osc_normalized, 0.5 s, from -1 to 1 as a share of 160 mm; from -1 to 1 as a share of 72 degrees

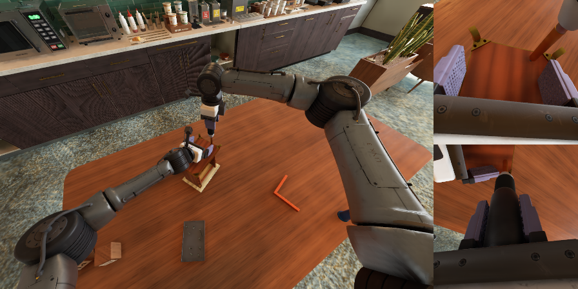R 597 -203 353, 0 1 -100, 73 -69 -1, 34. L 616 -150 212, 50 -74 -45, -83 -56 0, 94. Base. Head -27 54. Camera 226 -34 762, 53 -27 -81, -45 -89 0

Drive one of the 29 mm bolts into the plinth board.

[0.001, 0.000, -0.003, 0.000, 0.000, 0.000, 1.00, 0.000, 0.000, 0.000, 0.000, 0.000, 0.000, -1.00, 0.000, 0.000, 0.000, 0.000, 0.000]
